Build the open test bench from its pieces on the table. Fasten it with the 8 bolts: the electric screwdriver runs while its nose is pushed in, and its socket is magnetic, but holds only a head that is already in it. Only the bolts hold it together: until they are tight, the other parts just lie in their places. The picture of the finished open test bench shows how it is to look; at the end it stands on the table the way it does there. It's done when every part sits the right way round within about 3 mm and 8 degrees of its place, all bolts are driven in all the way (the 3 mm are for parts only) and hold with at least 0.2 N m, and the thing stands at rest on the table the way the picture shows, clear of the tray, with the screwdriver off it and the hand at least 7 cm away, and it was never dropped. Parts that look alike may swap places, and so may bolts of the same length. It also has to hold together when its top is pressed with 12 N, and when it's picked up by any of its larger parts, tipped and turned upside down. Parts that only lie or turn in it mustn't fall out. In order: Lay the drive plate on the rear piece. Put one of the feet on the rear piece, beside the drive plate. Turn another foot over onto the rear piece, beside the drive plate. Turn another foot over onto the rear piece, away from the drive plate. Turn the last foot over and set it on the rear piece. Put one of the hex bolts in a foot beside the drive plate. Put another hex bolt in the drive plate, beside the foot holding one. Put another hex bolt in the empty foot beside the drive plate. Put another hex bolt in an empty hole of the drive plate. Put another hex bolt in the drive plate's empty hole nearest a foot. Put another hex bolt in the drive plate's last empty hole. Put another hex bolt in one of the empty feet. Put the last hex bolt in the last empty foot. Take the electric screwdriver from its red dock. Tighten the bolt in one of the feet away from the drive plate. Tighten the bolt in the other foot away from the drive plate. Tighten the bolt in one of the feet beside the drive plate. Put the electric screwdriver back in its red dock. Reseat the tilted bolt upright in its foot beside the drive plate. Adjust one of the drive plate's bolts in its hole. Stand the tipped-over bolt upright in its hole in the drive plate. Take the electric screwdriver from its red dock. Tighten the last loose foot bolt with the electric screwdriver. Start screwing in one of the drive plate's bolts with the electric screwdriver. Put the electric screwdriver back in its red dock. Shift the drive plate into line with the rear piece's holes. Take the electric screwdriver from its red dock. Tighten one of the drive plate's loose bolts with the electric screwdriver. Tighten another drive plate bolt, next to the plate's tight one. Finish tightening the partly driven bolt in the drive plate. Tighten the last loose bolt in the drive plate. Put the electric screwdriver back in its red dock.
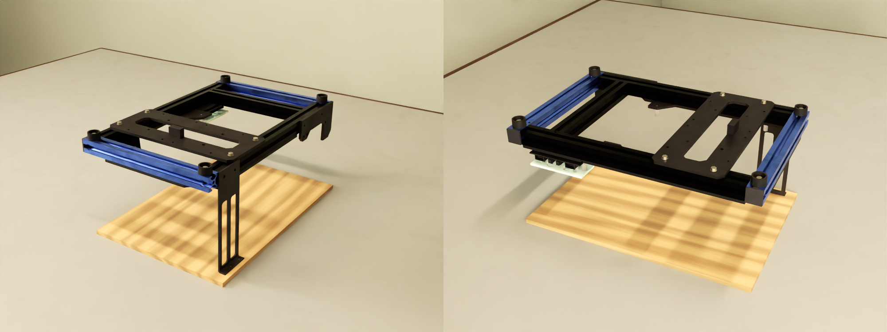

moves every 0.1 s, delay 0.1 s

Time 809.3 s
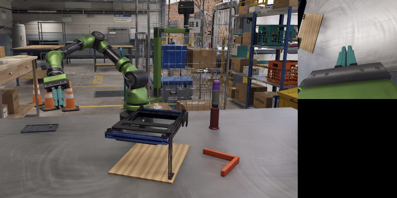C513 R415570522525578443403518483006e435508624

R535487469487486500500
R536489468488487500500e482519491
R538490467488487499500
R539489465487487498500
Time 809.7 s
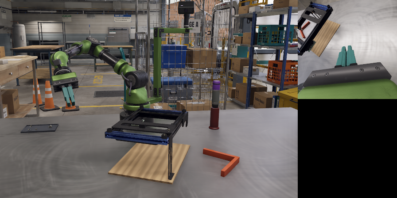C513 R432564508538567436409512460006e428515621

R540490464487488497500
R541491463487491496500e479522473
R541493463486493496500
R540494464486495496500
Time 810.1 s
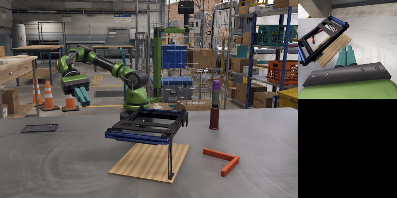C513 R450560492552551432418507443006e419524610

R539495464487497495500
R537496463488501494500
R534498461488505494500
R532500459489509495500
